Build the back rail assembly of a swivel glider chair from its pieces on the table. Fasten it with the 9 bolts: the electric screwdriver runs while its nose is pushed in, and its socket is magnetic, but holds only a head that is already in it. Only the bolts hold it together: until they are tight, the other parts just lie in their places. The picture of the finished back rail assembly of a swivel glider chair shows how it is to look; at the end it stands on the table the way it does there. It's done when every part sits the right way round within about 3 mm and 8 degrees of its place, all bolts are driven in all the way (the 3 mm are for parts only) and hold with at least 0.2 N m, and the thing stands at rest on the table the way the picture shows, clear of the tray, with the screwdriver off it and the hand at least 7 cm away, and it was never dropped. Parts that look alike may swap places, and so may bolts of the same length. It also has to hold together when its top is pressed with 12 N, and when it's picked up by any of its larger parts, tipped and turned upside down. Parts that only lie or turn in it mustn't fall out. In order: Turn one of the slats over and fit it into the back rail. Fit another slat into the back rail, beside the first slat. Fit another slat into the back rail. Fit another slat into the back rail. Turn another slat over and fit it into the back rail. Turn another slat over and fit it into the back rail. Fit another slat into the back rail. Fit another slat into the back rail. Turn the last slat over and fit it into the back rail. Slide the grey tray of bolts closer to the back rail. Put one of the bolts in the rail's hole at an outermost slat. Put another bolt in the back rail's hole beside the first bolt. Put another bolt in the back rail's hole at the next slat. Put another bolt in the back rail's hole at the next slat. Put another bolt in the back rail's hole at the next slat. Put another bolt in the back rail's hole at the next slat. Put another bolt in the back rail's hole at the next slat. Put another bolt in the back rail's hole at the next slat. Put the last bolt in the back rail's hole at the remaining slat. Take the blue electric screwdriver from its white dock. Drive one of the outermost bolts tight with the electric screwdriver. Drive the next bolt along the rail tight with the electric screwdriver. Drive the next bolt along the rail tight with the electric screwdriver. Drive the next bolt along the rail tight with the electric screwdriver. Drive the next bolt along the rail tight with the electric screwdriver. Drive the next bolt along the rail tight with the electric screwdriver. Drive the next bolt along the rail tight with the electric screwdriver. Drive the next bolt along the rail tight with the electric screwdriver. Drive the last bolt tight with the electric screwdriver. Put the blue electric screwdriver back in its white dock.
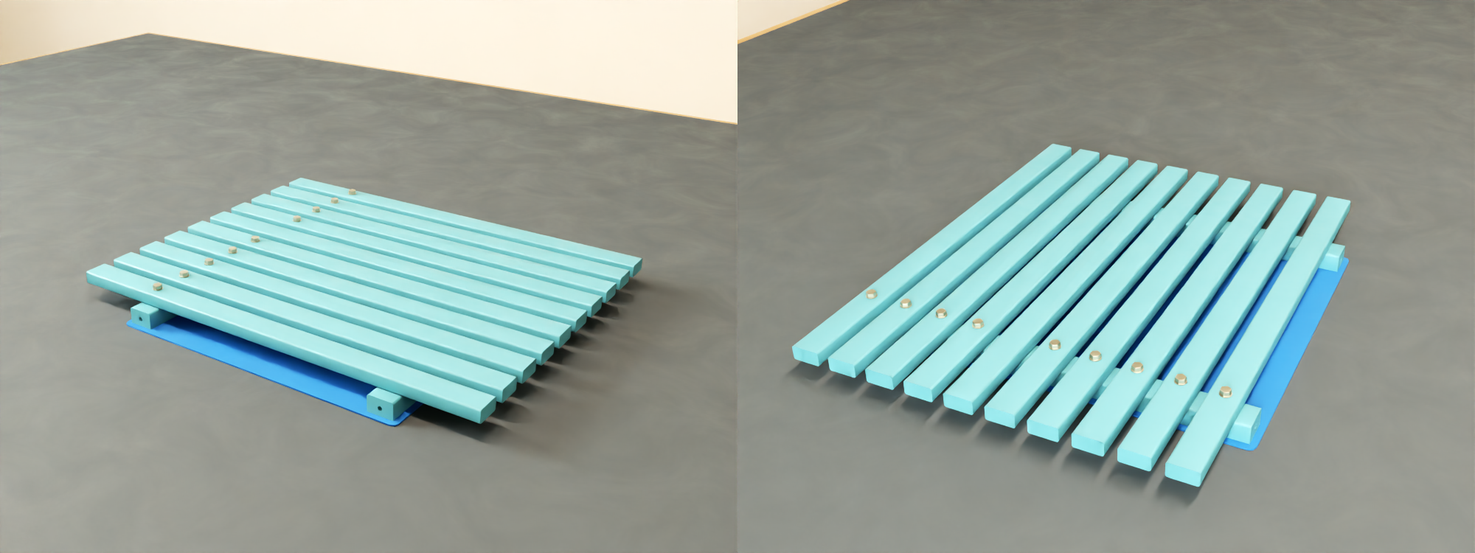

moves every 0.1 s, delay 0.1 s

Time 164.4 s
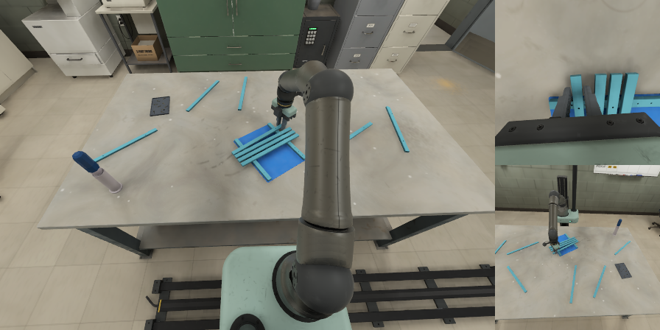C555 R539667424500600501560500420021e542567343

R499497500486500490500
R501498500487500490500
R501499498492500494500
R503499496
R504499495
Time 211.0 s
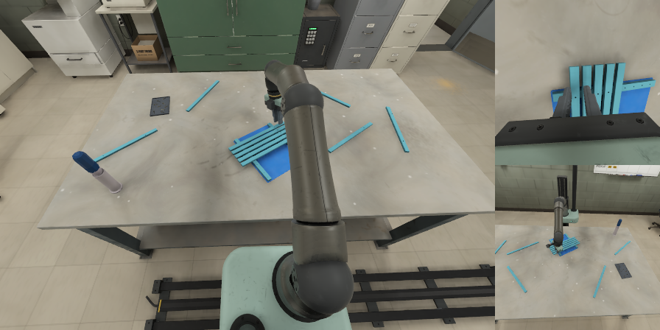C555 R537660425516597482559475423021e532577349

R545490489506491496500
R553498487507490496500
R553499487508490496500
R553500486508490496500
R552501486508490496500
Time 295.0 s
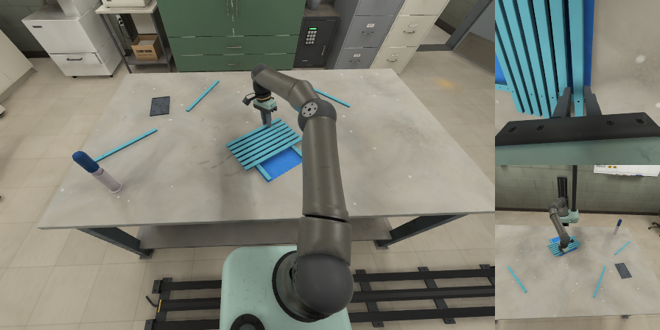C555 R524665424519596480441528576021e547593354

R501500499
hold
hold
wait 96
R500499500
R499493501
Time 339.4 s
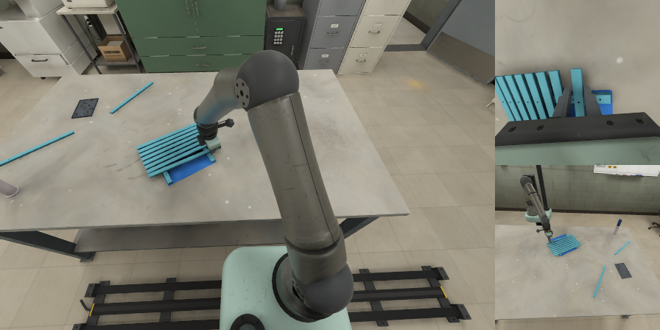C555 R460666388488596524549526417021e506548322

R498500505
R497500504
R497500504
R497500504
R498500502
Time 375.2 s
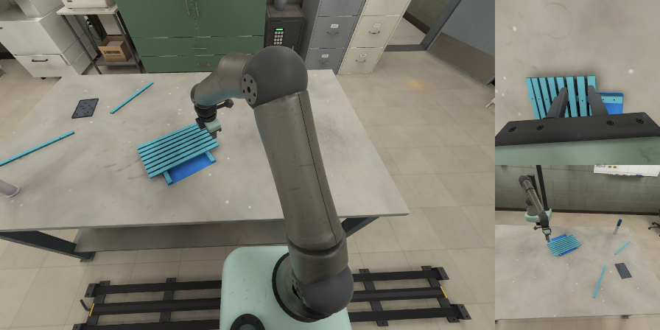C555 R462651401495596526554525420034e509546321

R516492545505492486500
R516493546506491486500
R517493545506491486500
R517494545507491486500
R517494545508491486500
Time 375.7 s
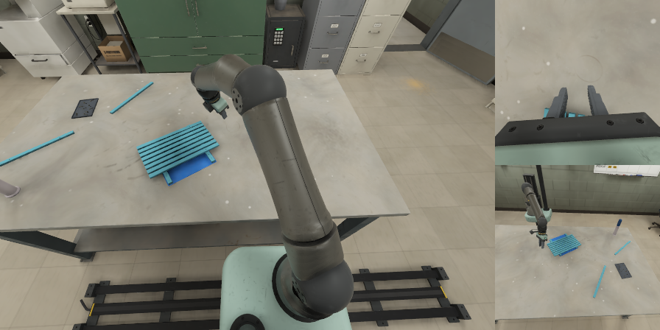C555 R472647426515592536572515432034e504558330

R517493544508491487500
R516493544509491488500
R516493545510490489500
R515494542509490489500
R514495537508491490500
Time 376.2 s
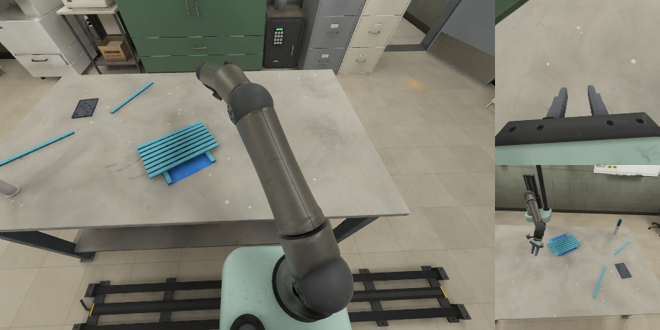C555 R481643450527580553585506447034e501571338

R511496531507493493500
R508497522506495495500
R505498513504497497500
hold
hold
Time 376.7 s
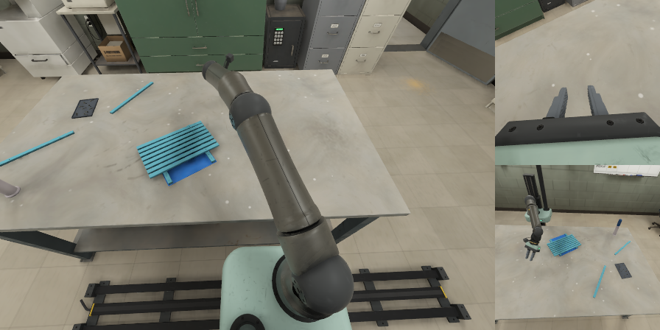C555 R485641462530572563590501456034e501580343

R499500500
hold
hold
hold
B500502500
B500508500
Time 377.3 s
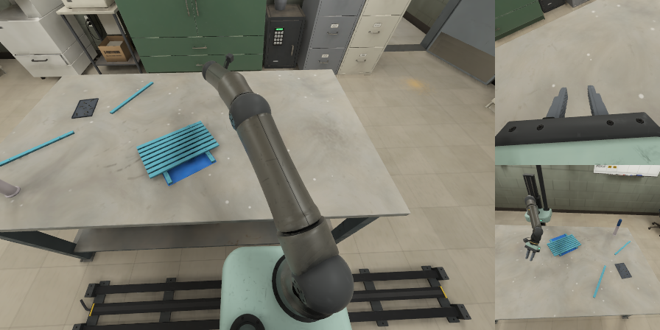C555 R485641462530571563590501456034e500580343

B500515500
B500522500
B499528500
B499534500
R500500500 B499540500
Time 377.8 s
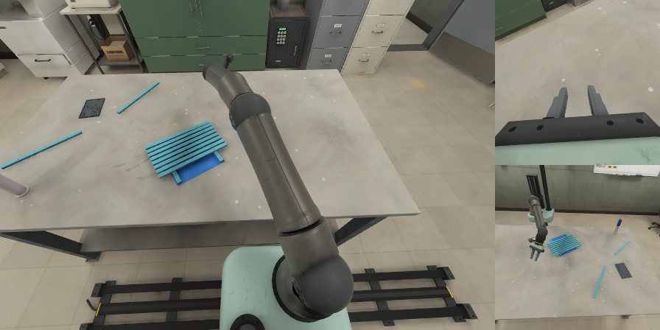C555 R485641462530571563590501456034e502580343

B499546500
B499551500
B499555500
B499559499
B498563499
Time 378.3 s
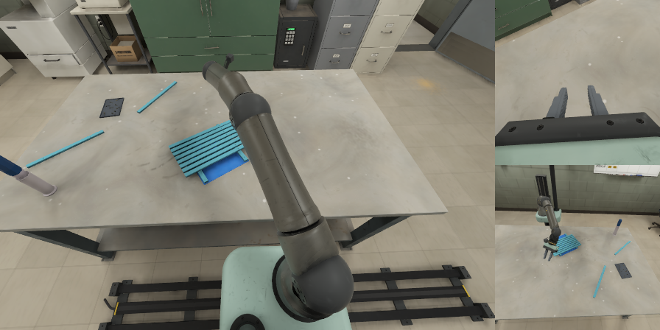C555 R485641462530571563590501456034e504580343

B498566500
B499569500
B499571500
B498572500
B498572500
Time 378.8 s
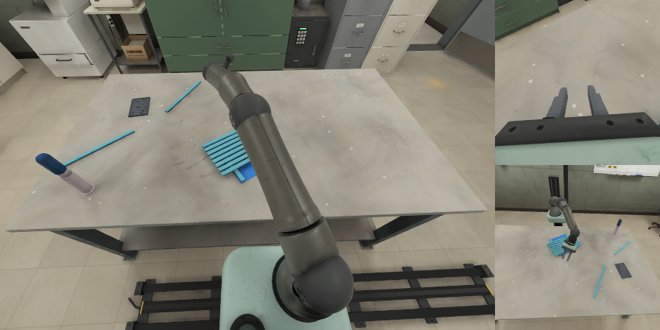C555 R485641462530571563590501456034e505580343

B498571500
B498570500
B499569500
B499567499
B498564499
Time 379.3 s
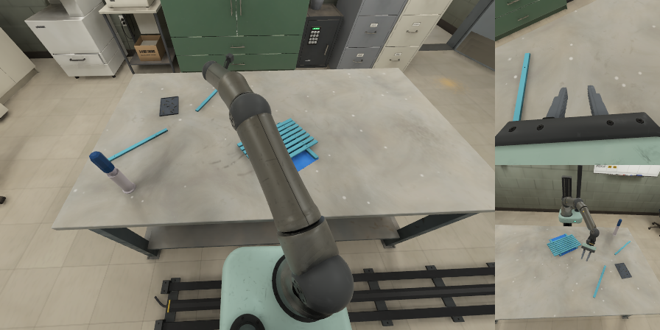C555 R485642462530571563590501456034e504580343

B498561500
B499556500
B499551500
B499547500
B499542500
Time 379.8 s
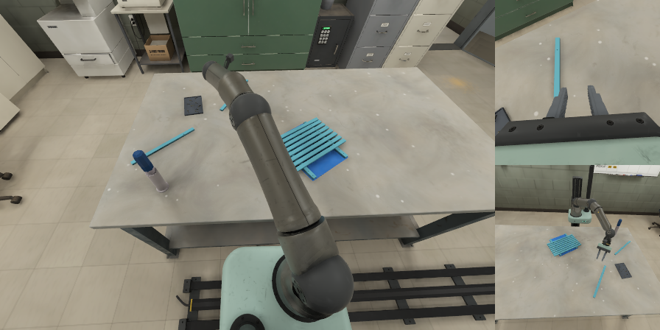C555 R485641462530571563590501456034e503580343

B499536500
B499529500
B499523500
B500516500
B500510500
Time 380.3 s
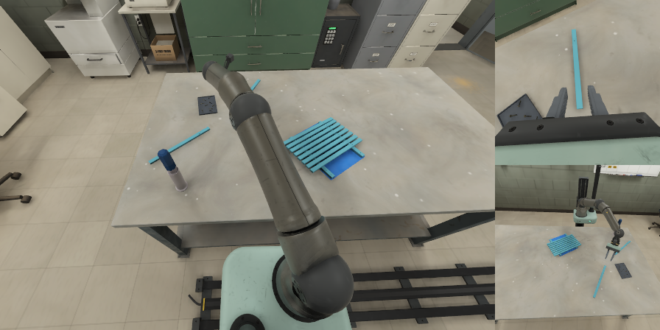C555 R485641462530571563590501456034e502580343

hold
hold
hold
hold
hold
hold
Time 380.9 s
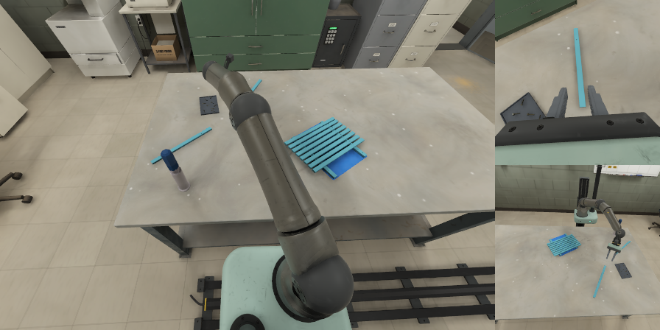C555 R485641462530571563590501456034e501580343

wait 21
R501504500
R502510501
R503519502
R503526503
R503532504
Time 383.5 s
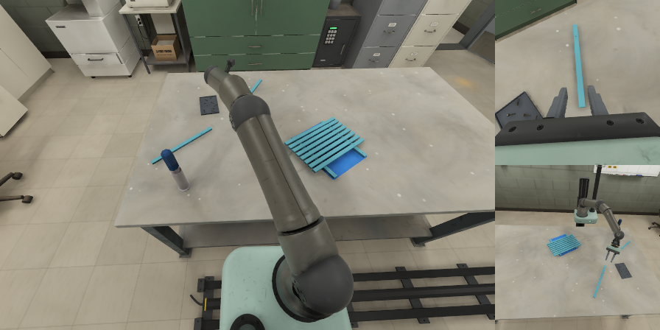C555 R486647463530571563590501456034e500582344

R504536504
R505536504
R504532503
R503525502
R502517501
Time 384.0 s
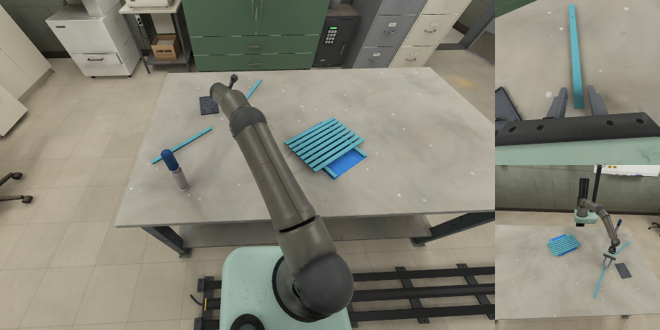C555 R488666465530572563590501456034e499593347

R501509501
R500503501
R500501500
R501501500500500500466
hold
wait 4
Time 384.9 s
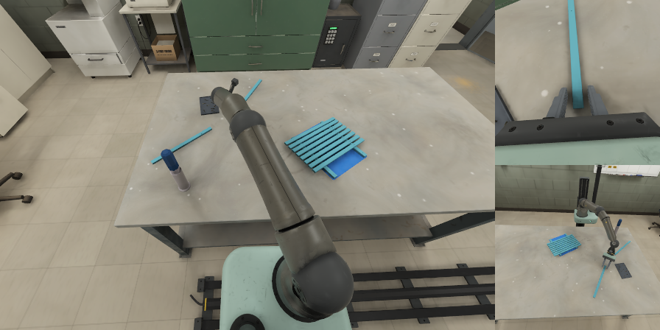C555 R489669465530571563590501456034e499596348

R500501500
hold
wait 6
R499500500
R500494499
R502486498
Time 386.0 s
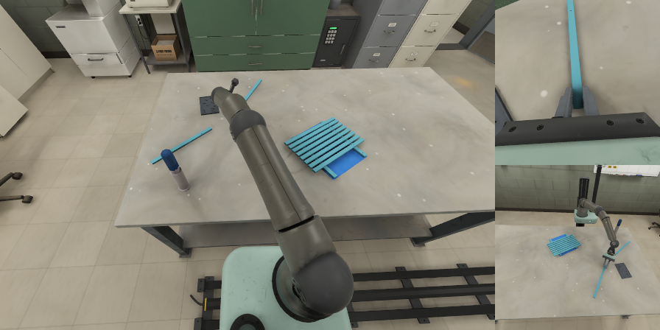C555 R489669465530571563590501456016e499596348

R508477491498503501500
R514472481495506503500
R520469471493509504500
R526470465492511504500
R528471462491511505500
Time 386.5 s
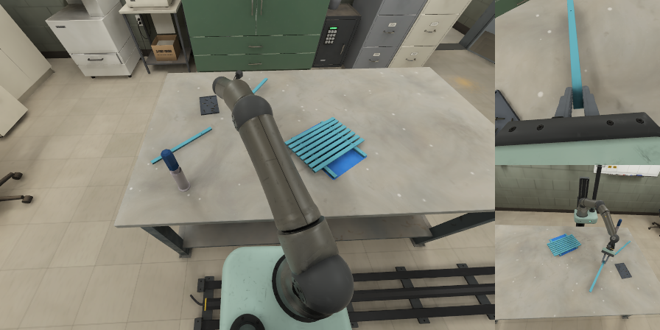C555 R494657457532576556586502449016e503580344

R528471462491511507500
R529470463491512507500e528462484
R528469463490511507500
R527467463490511508500
R525466464490511510500
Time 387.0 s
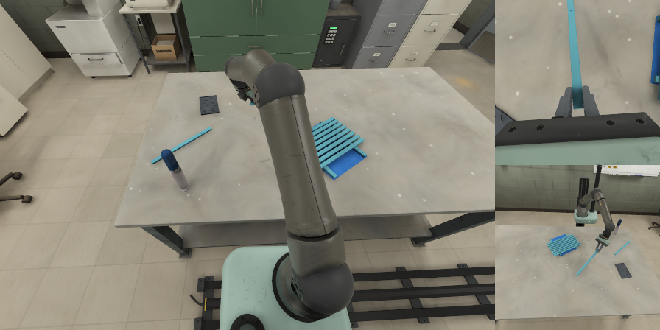C555 R510641437531588536573502432016e515558334

R524466466490511511500
R524466468490510511500
R521467471490509512500
R519469474490508514500
R515474480490507514500
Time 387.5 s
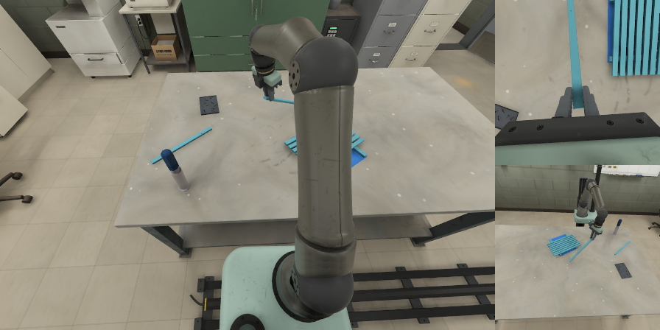C555 R523622419517598514559502419016e529544324

R510482486491505513500
R504500492494503509500
R500520494497501504500
R490533493
R480537489
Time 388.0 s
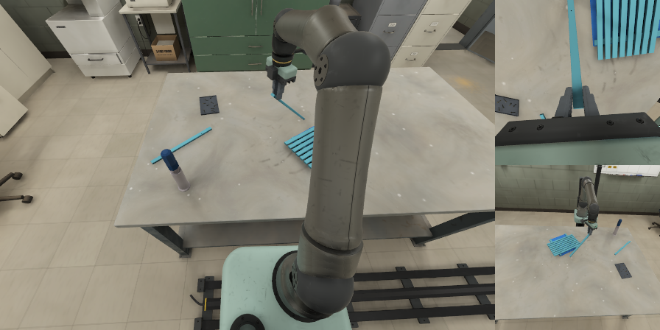C555 R527619412498600501552501415016e537543323

R477540486
R478542485
R481543486
R482543489
R485544491
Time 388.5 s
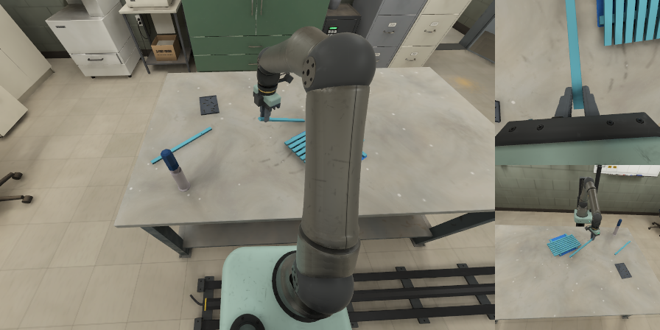C555 R516641405499600501552502415017e532543324

R487546492
R490544495
R492540497e500516517
R496531498
R499521499
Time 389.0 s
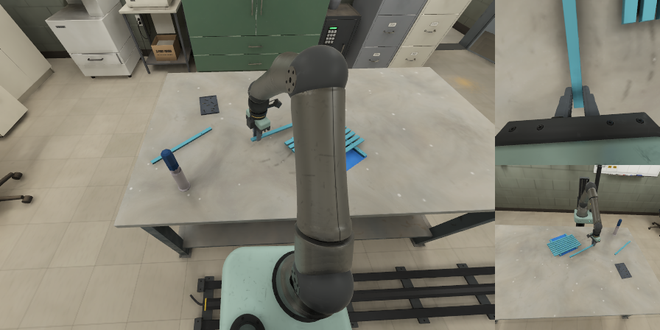C555 R510665401499600501552501415017e528551331

R500511500
R500504500
hold
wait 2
R500502500500500501517
hold
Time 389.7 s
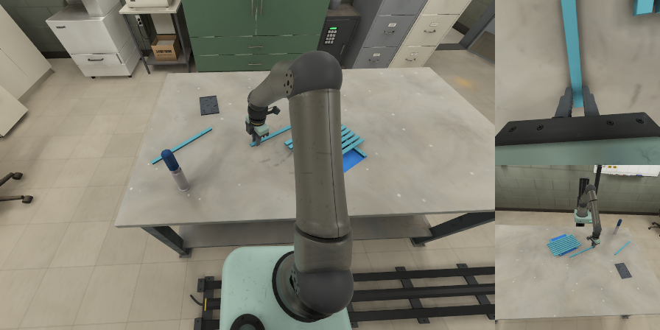C555 R509670401499600501552501415016e528554334

hold
hold
R500498500
R501493501
R503487502
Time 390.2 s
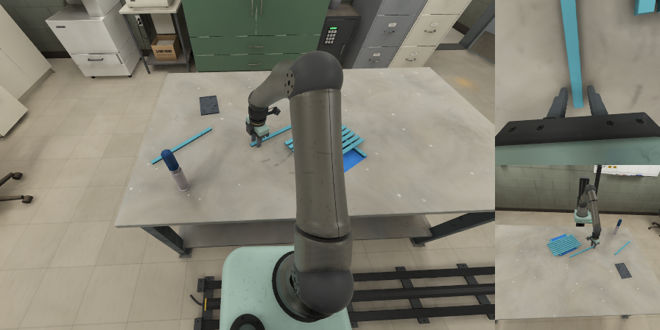C555 R509671401498600501552502415033e529554334

R512484508
R523486514
R534492519
R539498523
R541500525
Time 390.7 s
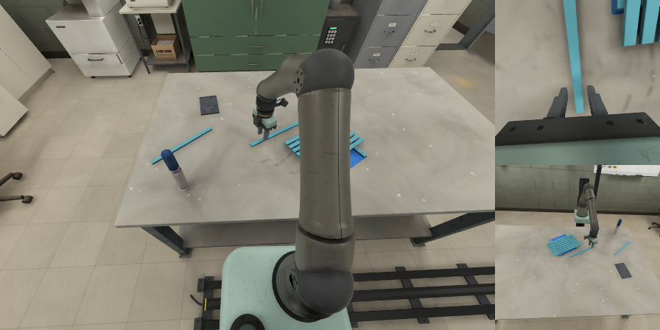C555 R519664407498600501552502415033e534553334

R541500526
R541499527
R542500527
R542500526
R540500524
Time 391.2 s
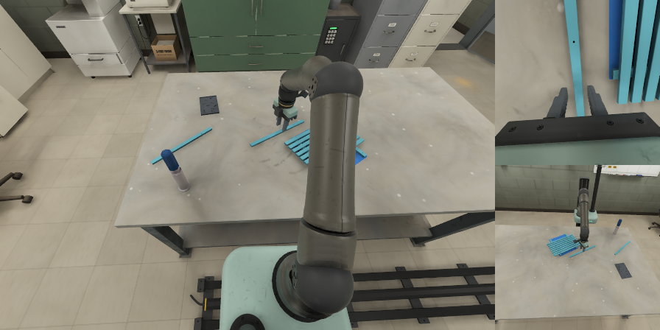C555 R542664421498600501552502415033e544563340

R535499521
R530499518
R522499514
R514500509
R506500504
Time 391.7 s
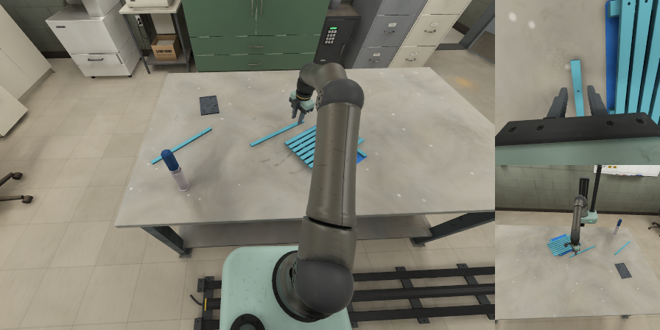C555 R559663432498600501552502415033e552574346

R502500501
hold
hold
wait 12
R500503499
R499510498
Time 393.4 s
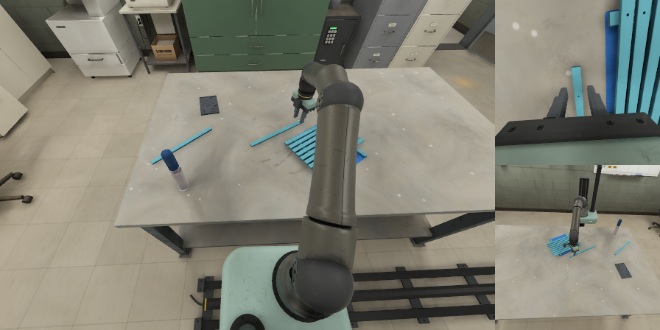C555 R561663433498600501552502415033e553575347

R498515498
R498516499
R500514499
hold
R500502500
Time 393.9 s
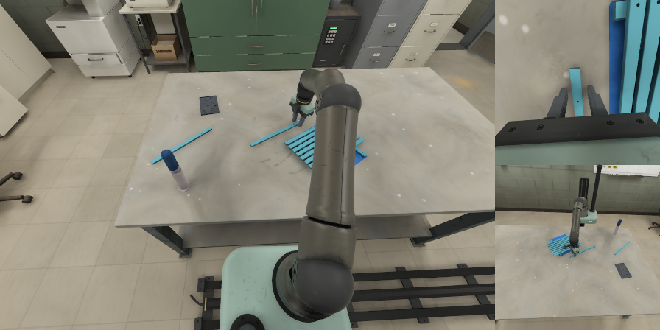C555 R561670432498600501552502415033e553578348

R500500500500500500466
R500500500
R500500500
hold
hold
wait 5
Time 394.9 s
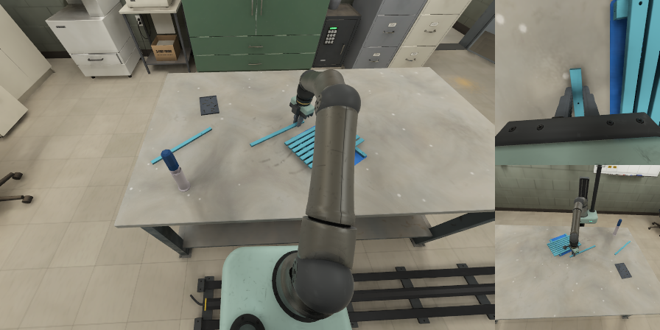C555 R561671432498600501552502415016e553578348

hold
R501496500
R502489499
R505479496
R510471493e508483489
R519469488
R530477480
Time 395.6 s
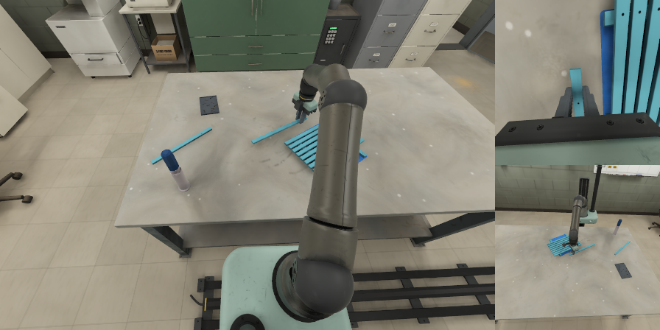C555 R563662430498600501552502415016e554573345

R538487474499501500500
R543495473
R545499473500500499500
R544500472
R543499472500501500500
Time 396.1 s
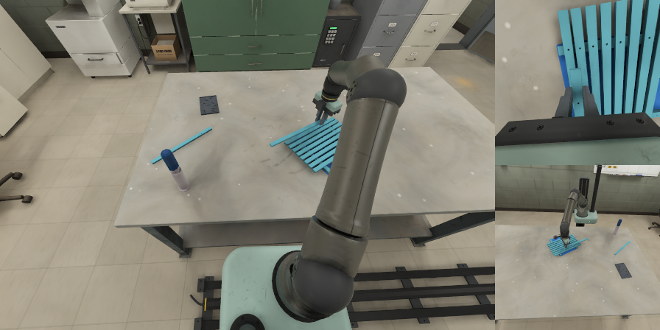C555 R584656417499600501552501414016e564562335

R543500472500501500500
R543500471
R543501472
R544501473500501499500
R543501473
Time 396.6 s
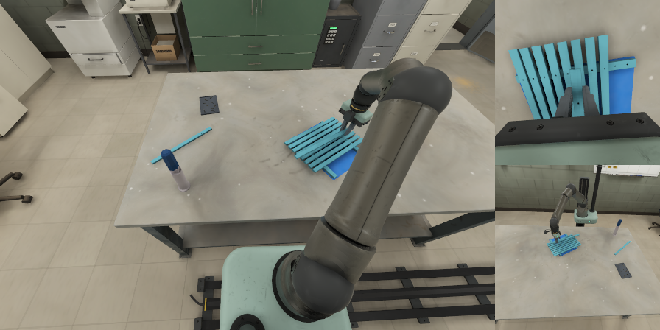C555 R608656402500600502551502414016e574557326

R539504474e521500486
R533511479
R523517486
R510517494
R503512498
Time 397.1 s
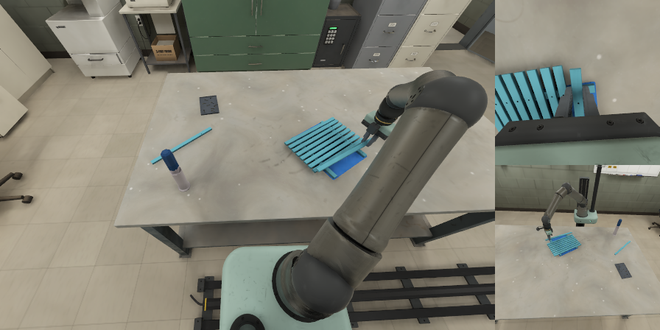C555 R627660390501600502551501414016e584558321

R500506499
R500502500
hold
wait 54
R500501500
R500502499
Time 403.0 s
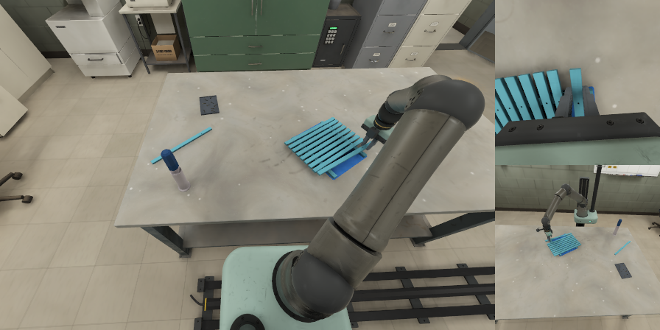C555 R628664389501600502550501414016e585560321

R500504499
R500505500
R500505501
R500504500
R500504500
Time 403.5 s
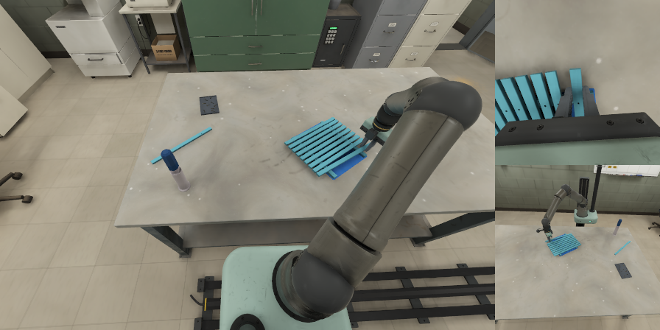C555 R627666389501600501551501414016e585561322

R500505500
hold
hold
hold
hold
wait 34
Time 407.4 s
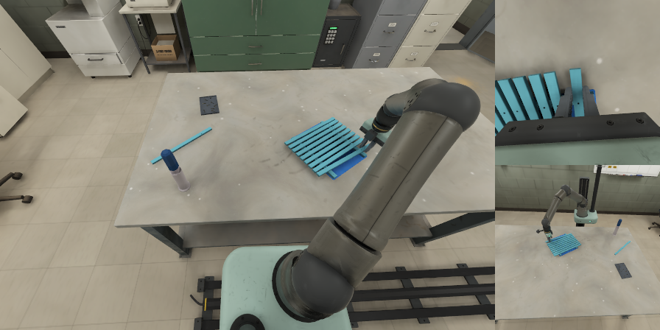C555 R627667389500600501550501414016e586561322

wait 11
R501501500500500499515
R501501500500500499505
hold
hold
hold
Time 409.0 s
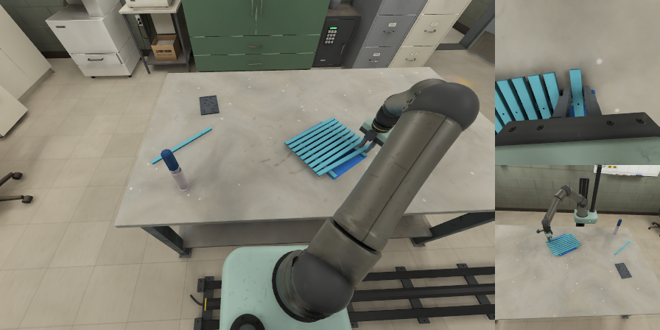C555 R628668389501600501550501414021e585562323

R500499500505500503500
R500497500511500506500
R500495500514500508500
R499495501515500509500
R499497501511500506500
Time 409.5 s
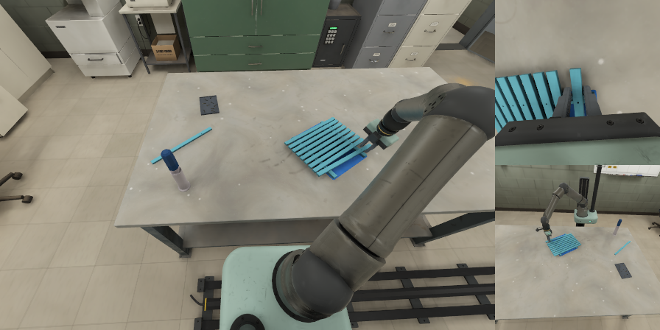C555 R628666389492598517550519415021e590559316

R498499502
R496500505501500501500
R496500505
R496500505
R496500505
